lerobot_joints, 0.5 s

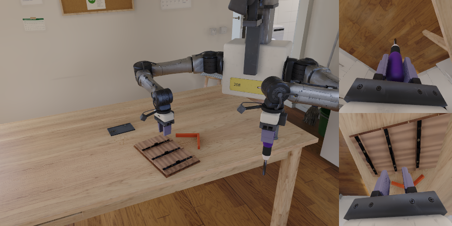R joints 83 60 -91 116 84 -85 82, 460 -288 145, 0 0 -100, -44 -90 0, 32. L joints 89 40 -78 100 92 -102 -28, 532 189 277, 0 -1 -100, -100 -2 0, 34. Torso joints 439. Base. Camera 1383 315 763, -77 -48 -43, -51 86 -4
{"right_j1.pos": 82.8, "right_j2.pos": 59.9, "right_j3.pos": -91.0, "right_j4.pos": 115.7, "right_j5.pos": 83.5, "right_j6.pos": -85.2, "right_j7.pos": 82.3, "right_grip.pos": 34, "left_j1.pos": 89.4, "left_j2.pos": 39.6, "left_j3.pos": -77.5, "left_j4.pos": 100.2, "left_j5.pos": 92.2, "left_j6.pos": -101.6, "left_j7.pos": -27.9, "left_grip.pos": 36, "t1.pos": 439.3, "forward.pos": 0.0, "left.pos": 0.0, "turn_left.pos": 0.0}

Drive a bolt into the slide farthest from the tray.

{"right_j1.pos": 82.7, "right_j2.pos": 60.1, "right_j3.pos": -91.1, "right_j4.pos": 115.9, "right_j5.pos": 83.5, "right_j6.pos": -85.1, "right_j7.pos": 82.4, "right_grip.pos": 34, "left_j1.pos": 89.4, "left_j2.pos": 39.7, "left_j3.pos": -77.5, "left_j4.pos": 100.4, "left_j5.pos": 92.3, "left_j6.pos": -101.7, "left_j7.pos": -27.8, "left_grip.pos": 2, "t1.pos": 439.4, "forward.pos": -57.4, "left.pos": -71.4, "turn_left.pos": -12.4}
